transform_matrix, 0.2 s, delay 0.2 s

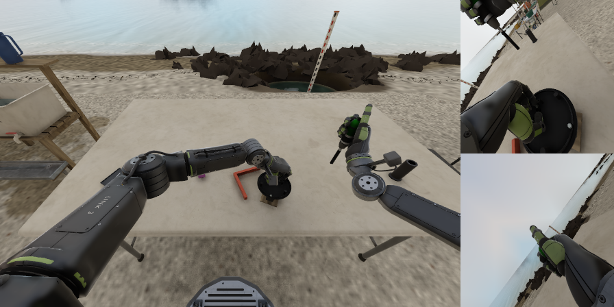R 552 -345 302, 81 54 20, 51 -84 22, 0, tips 68 94 80, 22 47 83, 6 36 71, -12 35 71, -28 43 74. L 481 -188 56, 2 -7 -100, -31 95 -7, 6, tips 17 -32 106, 18 -62 108, 7 -44 74, -10 -40 66, -21 -39 60. Base. Head 0 45. Camera 104 -3 593, 71 0 -71, 0 -100 0
right matrix: -0.286 0.506 0.814 0.552 0.073 -0.835 0.545 -0.345 0.955 0.215 0.202 0.302; gripper: 0.000; thumb: 0.068 0.094 0.080; index: 0.022 0.047 0.083; middle: 0.006 0.036 0.071; ring: -0.012 0.035 0.071; little: -0.028 0.043 0.074
left matrix: -0.950 -0.313 0.017 0.481 -0.314 0.947 -0.068 -0.188 0.005 -0.070 -0.998 0.056; gripper: 0.006; thumb: 0.017 -0.032 0.106; index: 0.018 -0.062 0.108; middle: 0.007 -0.044 0.074; ring: -0.010 -0.040 0.066; little: -0.021 -0.039 0.060
base: 0.000 0.000 0.000
head: 0.001 0.786

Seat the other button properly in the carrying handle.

right matrix: -0.283 0.506 0.814 0.552 0.076 -0.835 0.545 -0.345 0.956 0.217 0.198 0.302; thumb: 0.064 0.096 0.080; index: 0.022 0.047 0.081; middle: 0.005 0.038 0.070; ring: -0.012 0.036 0.068; little: -0.028 0.043 0.072
left matrix: -0.950 -0.313 0.017 0.480 -0.314 0.947 -0.068 -0.189 0.005 -0.070 -0.998 0.055; index: 0.018 -0.062 0.107; ring: -0.010 -0.040 0.065
